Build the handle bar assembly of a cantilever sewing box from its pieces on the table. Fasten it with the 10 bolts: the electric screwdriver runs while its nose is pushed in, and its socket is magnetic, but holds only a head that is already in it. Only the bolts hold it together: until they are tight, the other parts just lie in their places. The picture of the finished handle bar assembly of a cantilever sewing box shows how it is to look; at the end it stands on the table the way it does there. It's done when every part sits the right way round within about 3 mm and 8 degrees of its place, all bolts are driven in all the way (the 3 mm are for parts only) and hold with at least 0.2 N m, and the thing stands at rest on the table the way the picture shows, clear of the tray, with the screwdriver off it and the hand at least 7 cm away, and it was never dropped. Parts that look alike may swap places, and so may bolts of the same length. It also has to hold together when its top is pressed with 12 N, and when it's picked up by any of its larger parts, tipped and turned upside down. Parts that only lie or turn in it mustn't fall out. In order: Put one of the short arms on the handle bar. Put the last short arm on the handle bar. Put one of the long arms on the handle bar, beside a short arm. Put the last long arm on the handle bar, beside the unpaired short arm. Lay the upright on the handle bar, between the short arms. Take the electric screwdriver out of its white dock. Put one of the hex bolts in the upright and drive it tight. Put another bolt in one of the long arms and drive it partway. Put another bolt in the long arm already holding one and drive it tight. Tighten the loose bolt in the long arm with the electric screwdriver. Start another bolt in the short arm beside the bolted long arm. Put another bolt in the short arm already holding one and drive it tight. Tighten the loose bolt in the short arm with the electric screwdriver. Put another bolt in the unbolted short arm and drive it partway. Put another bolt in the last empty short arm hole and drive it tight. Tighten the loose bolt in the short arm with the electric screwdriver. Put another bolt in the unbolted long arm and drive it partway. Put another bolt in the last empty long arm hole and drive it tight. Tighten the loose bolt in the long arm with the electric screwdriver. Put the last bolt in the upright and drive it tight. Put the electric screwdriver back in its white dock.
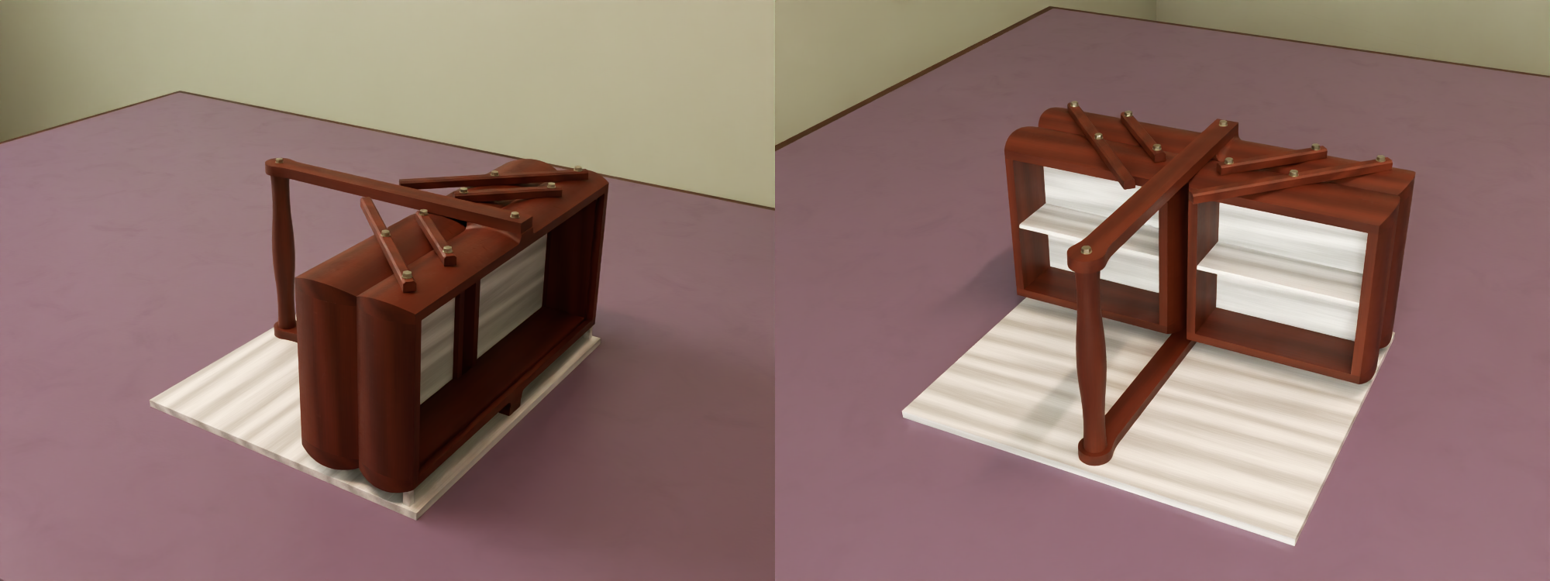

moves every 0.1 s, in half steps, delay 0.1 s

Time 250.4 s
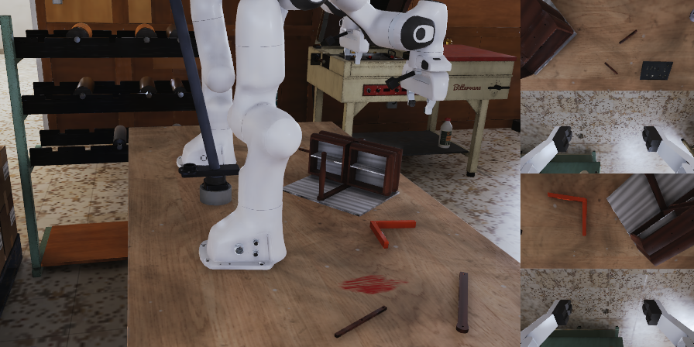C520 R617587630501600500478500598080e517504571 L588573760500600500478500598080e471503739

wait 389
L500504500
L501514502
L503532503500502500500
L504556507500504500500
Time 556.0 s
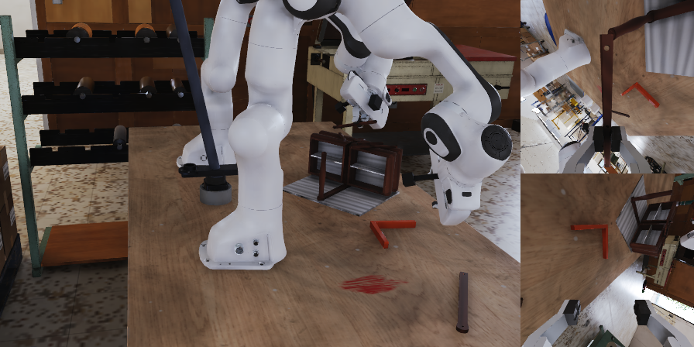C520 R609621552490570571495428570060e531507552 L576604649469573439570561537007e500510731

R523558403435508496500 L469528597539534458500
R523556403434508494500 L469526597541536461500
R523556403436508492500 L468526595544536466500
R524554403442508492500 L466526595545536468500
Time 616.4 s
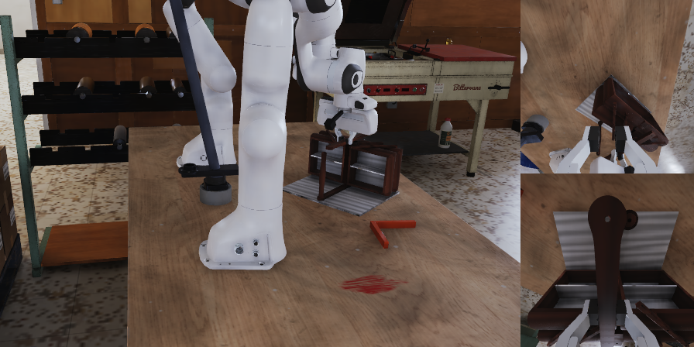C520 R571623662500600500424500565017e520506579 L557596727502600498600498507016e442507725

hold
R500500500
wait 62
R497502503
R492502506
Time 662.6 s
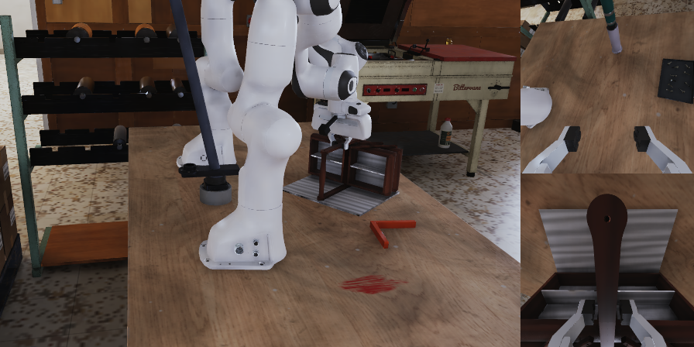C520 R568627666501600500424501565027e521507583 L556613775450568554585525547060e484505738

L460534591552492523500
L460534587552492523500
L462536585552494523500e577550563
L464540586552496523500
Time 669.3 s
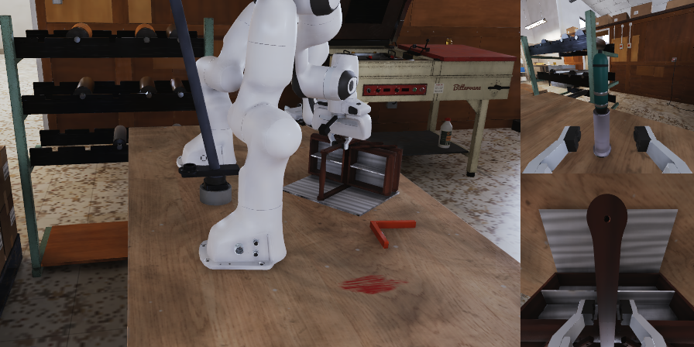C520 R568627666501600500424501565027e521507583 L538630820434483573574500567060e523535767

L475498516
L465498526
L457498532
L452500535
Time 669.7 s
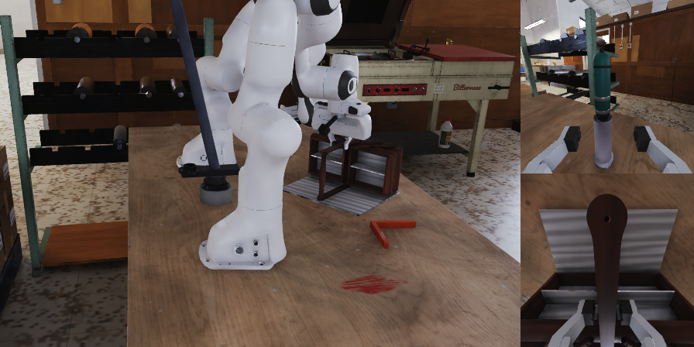C520 R568627666501600500424501565027e521507583 L533630825434483573574500567060e521533768

L453498538
L457498539
L465500534
L474500529
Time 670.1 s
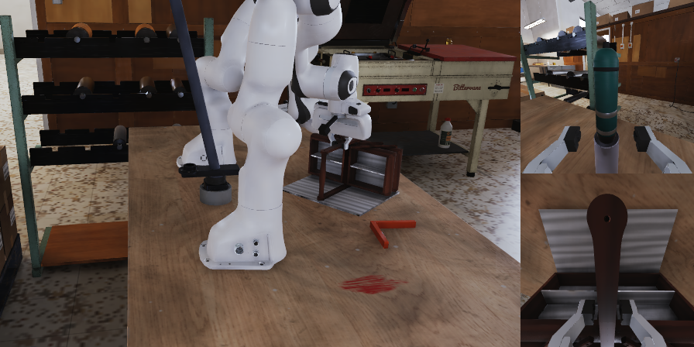C520 R568627666501600500424501565027e521507583 L523630833434483573574500567060e518531771

L482500520
L486498515
L489500510
hold
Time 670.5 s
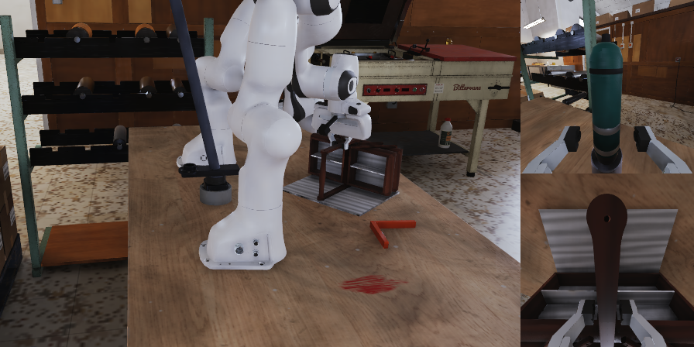C520 R568627666501600500424501565027e521507583 L519630837434483573574500567060e516530772

L498500501
hold
hold
Le518500471
hold
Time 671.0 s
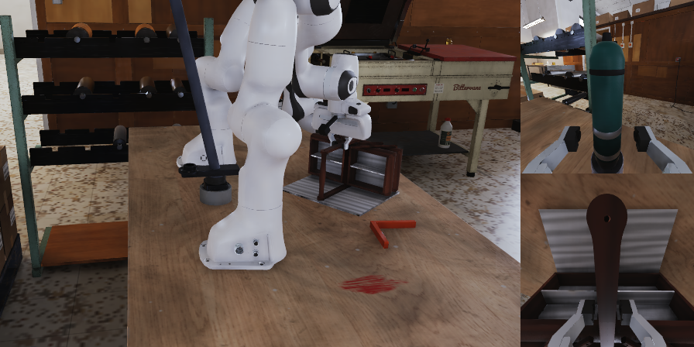C520 R568627666501600500424501565027e521507583 L519630837434483573574500567060e515530773

hold
R500500500
L502500500500500498460
L500500500500500498460
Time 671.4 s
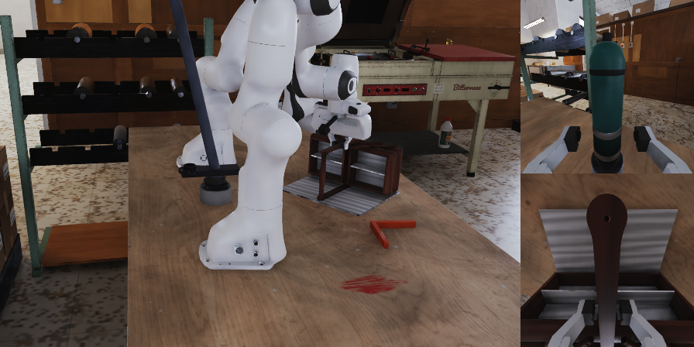C520 R568627666501600500424501565027e521507583 L519630837434483573574500567060e518530769

L500500500500500500460
L500500500500500500460
L500502500500500500469
hold
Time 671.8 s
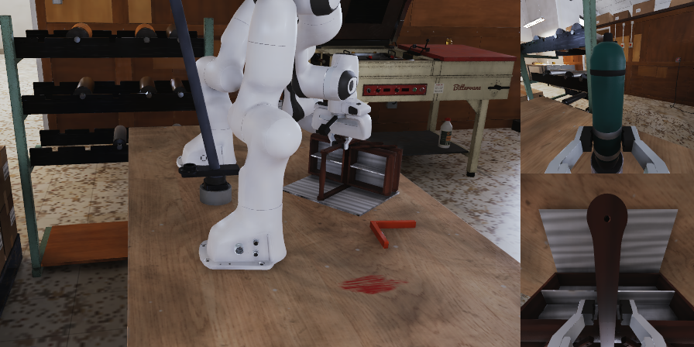C520 R568627666501600500424501565027e521507583 L519630837434483573574500567031e517530769

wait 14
L500498500
L500490500
L502472500
L502450500
L502428500
L500408502
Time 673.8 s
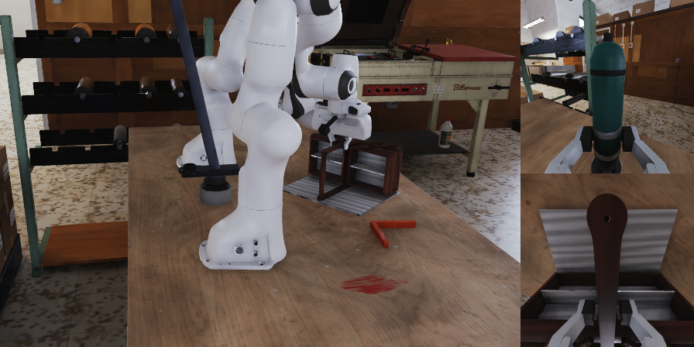C520 R568628666501600500424501565027e521507583 L519624837434483573574500567031e515526767

L500394502
L498388501
L498396500
L500412502
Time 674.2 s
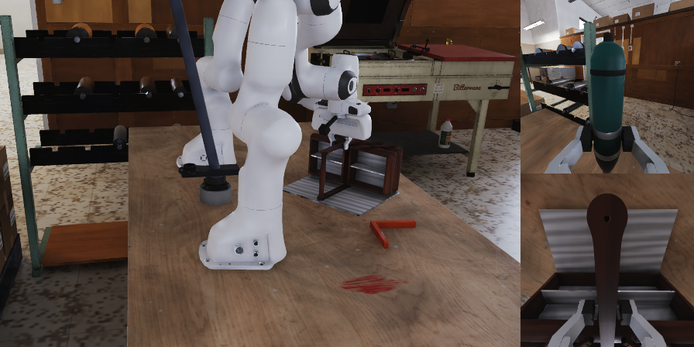C520 R568628666501600500424501565027e521507583 L519604837434483573574500567031e501514759

L500432502
L500454500
L500474498
L500488498
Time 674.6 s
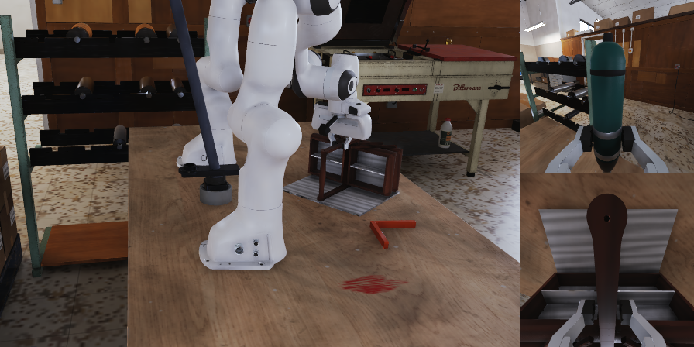C520 R568627666501600500424501565027e521507583 L519589837434483573574500567031e491508753

L500496500
hold
hold
hold
hold
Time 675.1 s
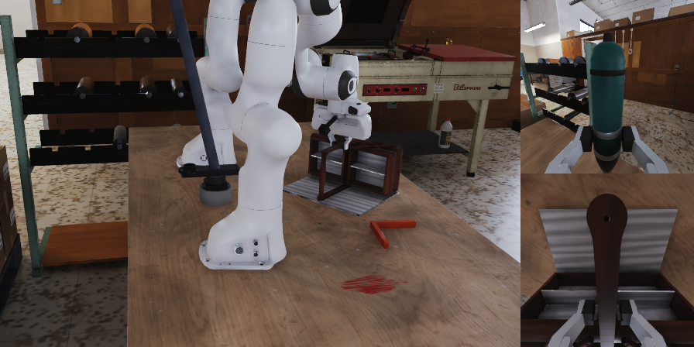C520 R568628666501600500424501565027e521507583 L519587837434483573574500567031e490508752

hold
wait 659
L506498493502504500500
L513498483502508500500
L524498463503516503500
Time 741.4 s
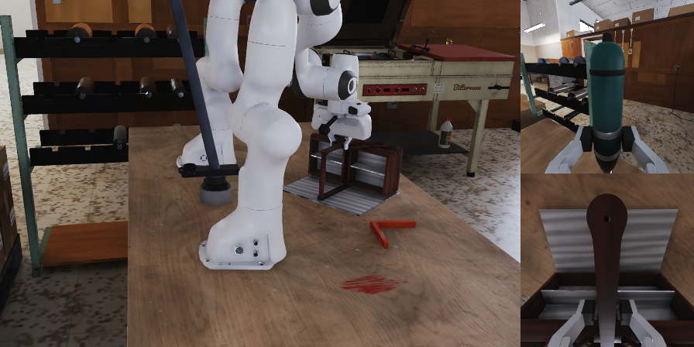C520 R568628666501600500424501565027e521507583 L519587837434483573575499567030e490508752

L535496445505524503500
L547498427510532502500
L552500418510536502500
R500492500 L557498413510540502500
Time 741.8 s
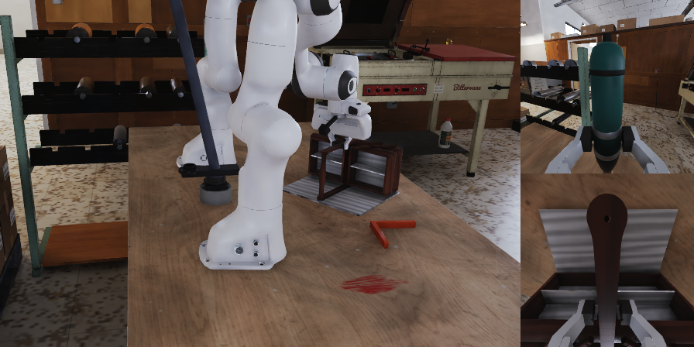C520 R568628666501600500424501565027e521507583 L526587826448479583585498553030e488506747

R500480500 L559494412510540502500
R500458500 L559494414508540502500
R504440499500496500500 L559496414507540504500
R519422497500484500500 L559494414505540503500
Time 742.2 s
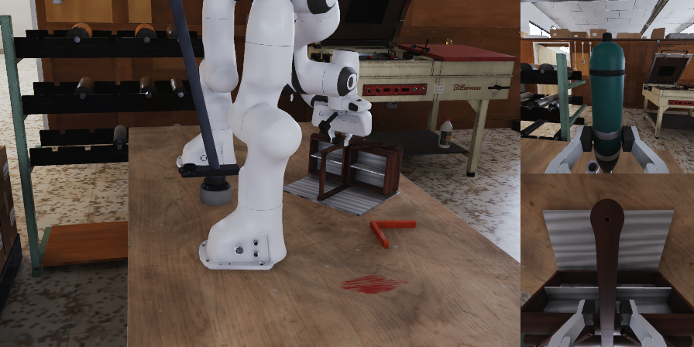C520 R567623666501600500424501565027e518506581 L538587807475472593597497526030e485505741

R535414492498468501500 L557494411506542501500
R545414493498452501500 L557494411506542501500
R545420495498442500521 L557496413504542501500
R545424493500438500500 L557496413501542502500
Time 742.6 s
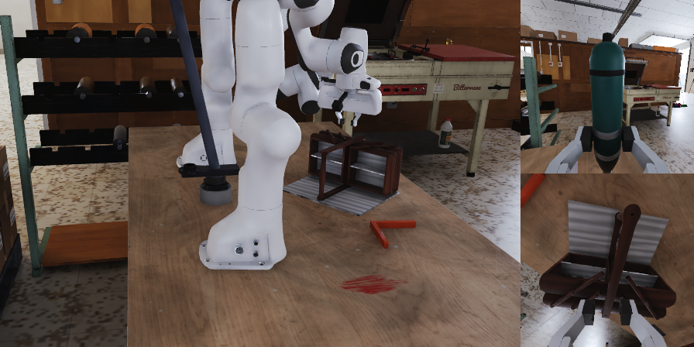C520 R572608665501600500414501551027e510504577 L549586791500469595600498499030e482504735

R543426492500438500500 L559494412501542502500
R546426491498438501500 L560494410501542502500
R545426493498438501500 L560498410501542502500
R547426495498440500500 L559500412500542502500
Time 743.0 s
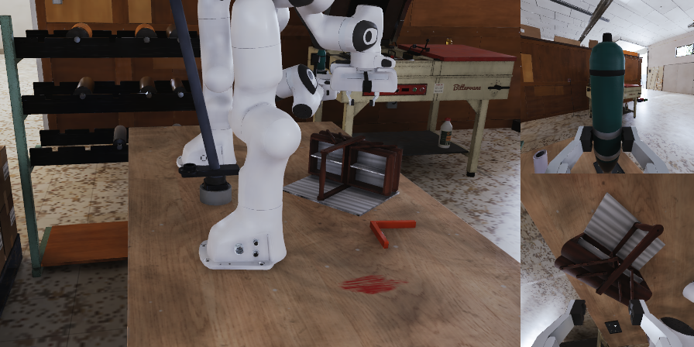C520 R583590663501600500400501501048e509503575 L563585770533468589594500465030e479504732

R547428495500440500500 L559500414499542504500
R544428499500438500500 L557496411497542503500
R543426503500438500500 L556494407497542503500
R535428517498438500500 L556494407497542505500
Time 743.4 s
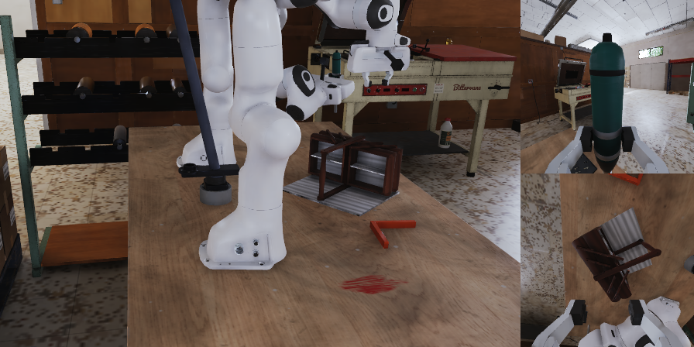C520 R593575662501600500410501456048e512504575 L575585751559469575579502439030e477504730

R531432531498438500500 L556496409497542505500
R524442551500438500500 L558496409494542507500
R516450566500440500500 L558496409494542507500
R508464576500438500500 L559496412494542507500
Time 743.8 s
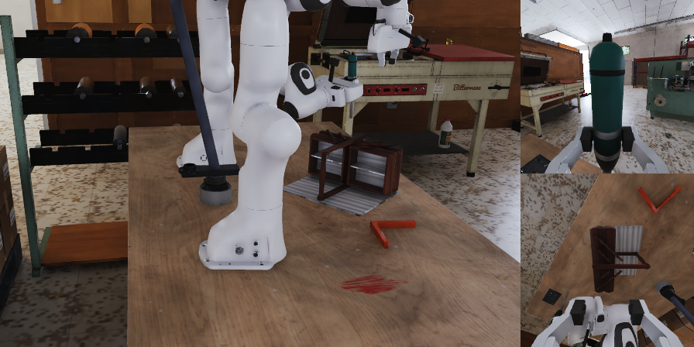C520 R599560668501600500440501420048e519505578 L587584731579474555557502418030e476504729

R505472580500438500500 L556496415494540509500
R502478583500438500500 L548496425496534509500
R499478584500440500500 L538496439496528507500
R498478590500442500500 L529498460497520503500
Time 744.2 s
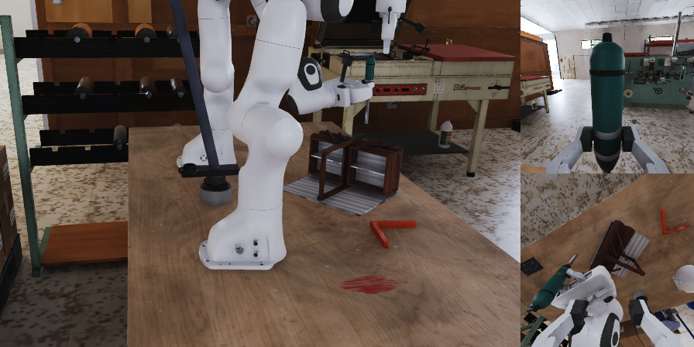C520 R601553684501600500482500402048e531511587 L598584713593480531532501405030e478504729

R497478592500448500500 L518498478498512501500
R498490582500464500500 L510500492500506502500
R498504565500482500500
R498516539500494500500
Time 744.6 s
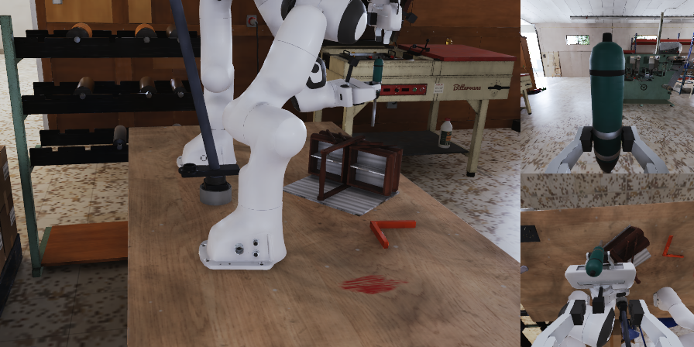C520 R600548702501600500519500402048e541523602 L602584706596483522522500402030e480504729

R497522514
R500514502
L500498500
R500500502500500500500
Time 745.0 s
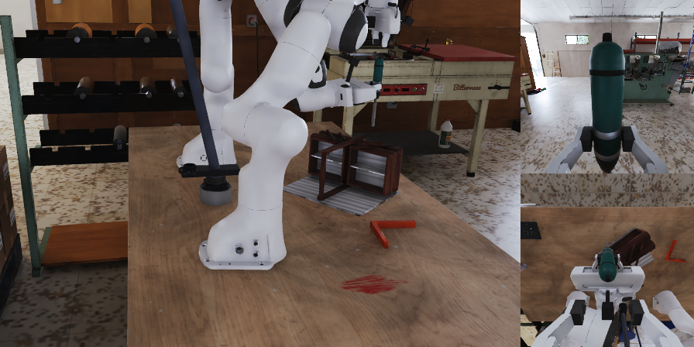C520 R600552707501600500522500402048e543527606 L602584707596483522522500402030e480504729

hold
hold
hold
hold
hold
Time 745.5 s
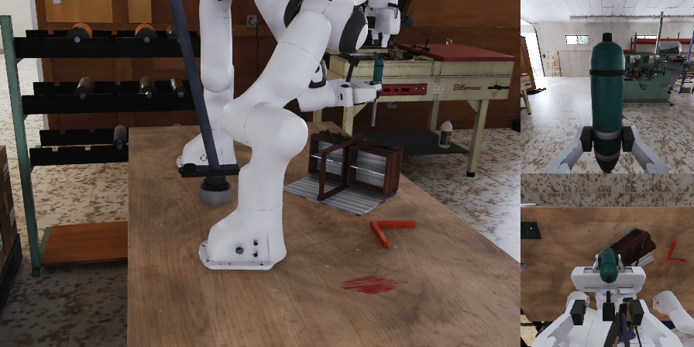C520 R600552707501600500522500402048e543527607 L602584707596483522522500402030e480504729

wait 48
R500506498
R502516499
R504530499
R505548497
R505558497
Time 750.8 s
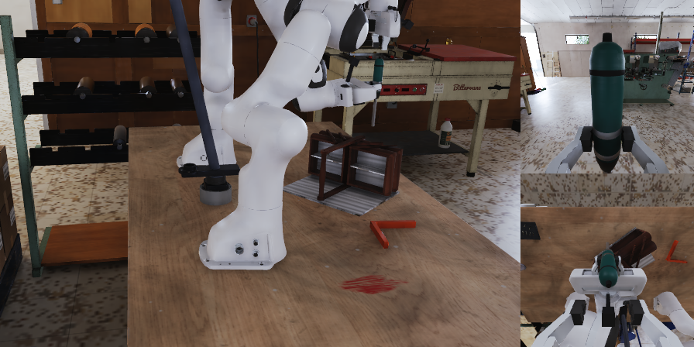C520 R601554707501600500522500402048e543526605 L602584707596483522522500402030e480504729

R502558499
R498544500
R500530500
R500520500
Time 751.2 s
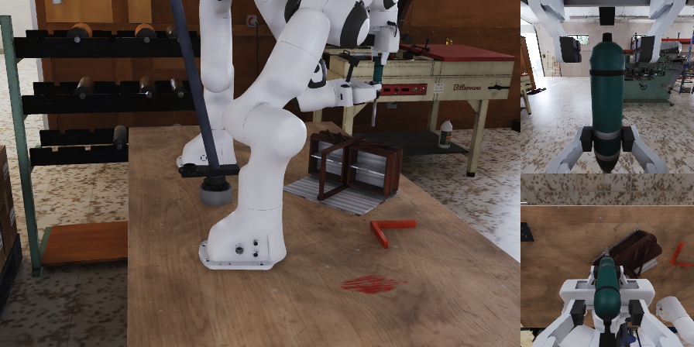C520 R601566706501600500522499402048e543524602 L602584707596483522522500402030e480504729

R500514500
R500512500
R500510500
R500508500
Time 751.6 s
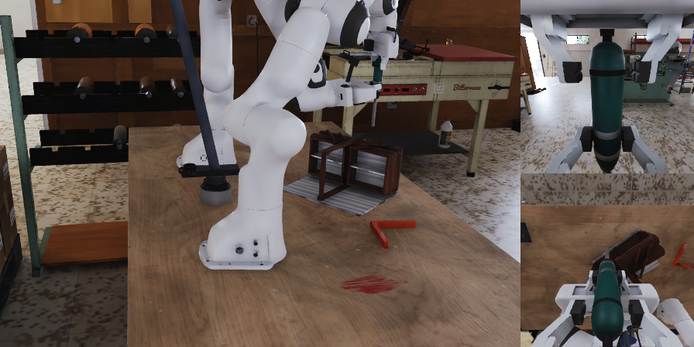C520 R601570706501600500522500402048e543524602 L602584707596483522522500402030e480504729

R500504500
R500504500
hold
R500502498
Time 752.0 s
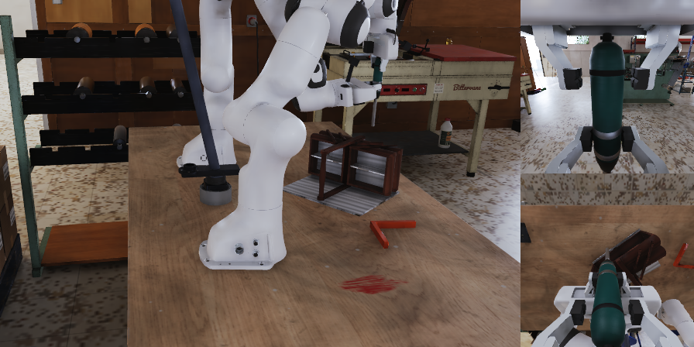C520 R601571707501600500522500402048e543524601 L602584707596483522522500402030e480504729

R500502500
R500502500
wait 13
R500502500
hold
R500504500
hold
R500504500
hold
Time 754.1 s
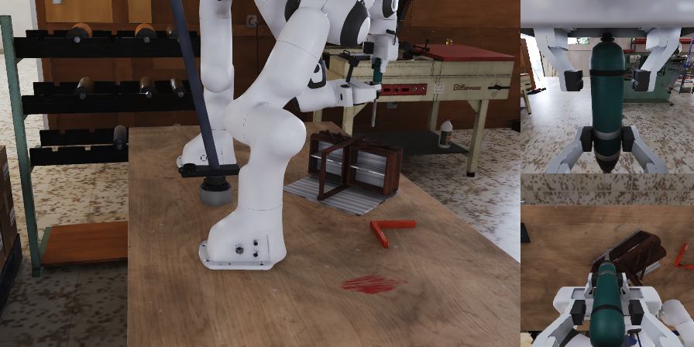C520 R601572706501600500522500402048e543523601 L602584707596483522522500402030e480504729

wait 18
R500504500500500500460
R500504500500500500460
R500504500500500500460
R500504500500500500469
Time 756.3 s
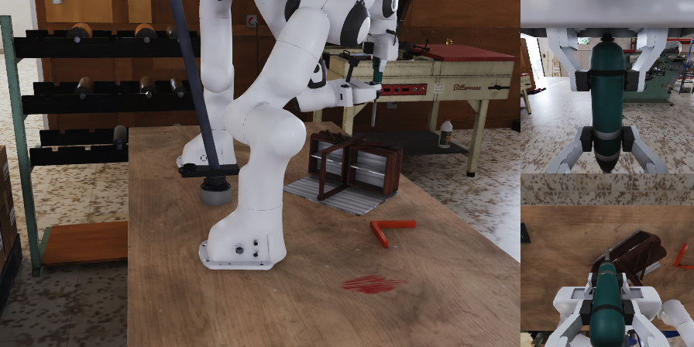C520 R601572706501600500522500402031e543523601 L602584707596483522522500402030e480504729

L500498500
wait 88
L500498500500500500525
hold
hold
hold
hold
hold
hold
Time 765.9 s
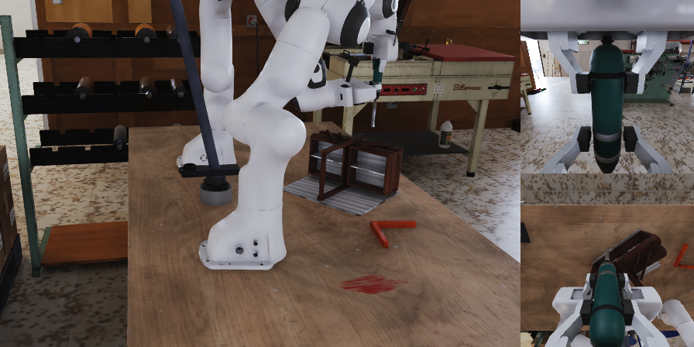C520 R601573706501600500522500402031e543523601 L602583707596482522522500402043e480504729

hold
hold
hold
L496502499
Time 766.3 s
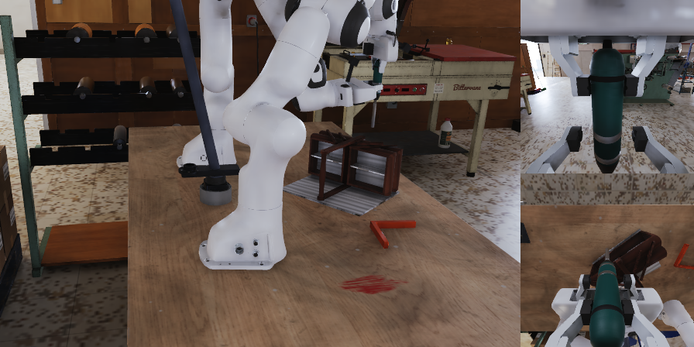C520 R601573706501600500522500402031e543523601 L602583707596483522522500402055e480504729

L488504497
L473506491498500500500
L450510487
L433512497
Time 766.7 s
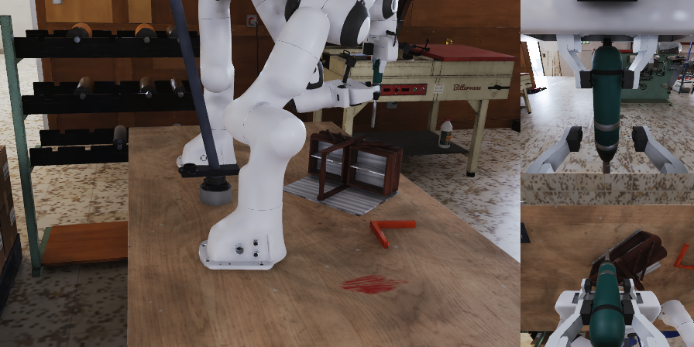C520 R601573706501600500522500402031e543523601 L598585706596483522522499402055e478504729

L427510529502500499500
L436508564500498498500
L458506593498494501500
L479510606493486504460
